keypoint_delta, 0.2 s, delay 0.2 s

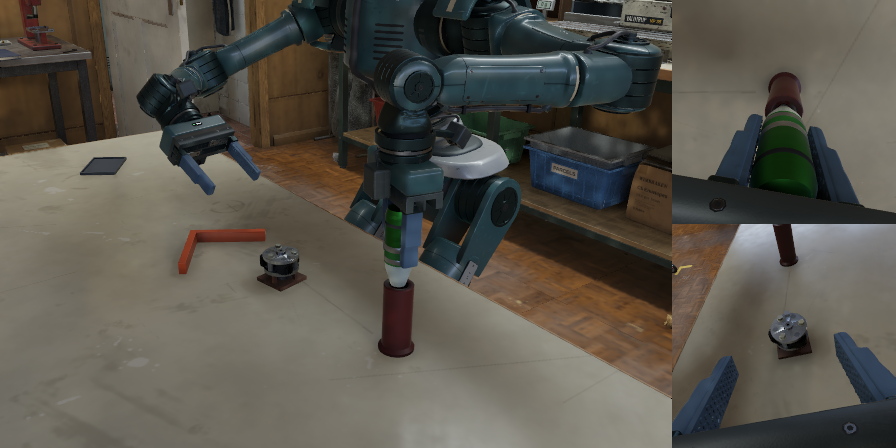R -166 358 1013, 64 50 -59, -68 0 -73, 82. L 81 356 748, 1 100 2, 36 1 -93, 37. Base. Camera 499, 0 40 92, 100 0 0

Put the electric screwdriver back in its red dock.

R499498501500500500500500500 L499501501499499507506500489
